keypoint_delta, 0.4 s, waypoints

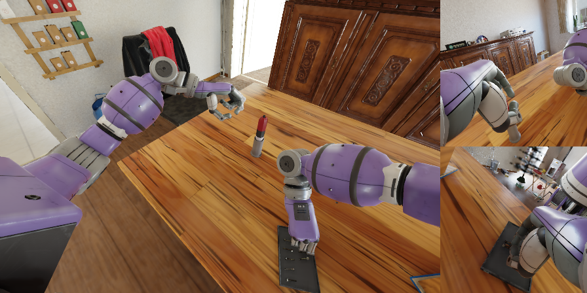R 227 516 146, 19 97 -14, -13 -12 -98, 0, tips 18 39 106, 19 52 108, 7 44 70, -10 41 62. L 42 306 422, 50 83 -25, -85 42 -31, 2, tips 18 -34 106, 18 -59 108, 6 -43 74, -10 -40 66. Base. Head 28 46. Camera 554, 0 72 70, 100 0 0

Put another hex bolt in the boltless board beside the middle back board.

R499498501500500499500500499t500500500i500499499m500500500r500500501 L500500500496502498504498501m500500499r500500500 B500500500
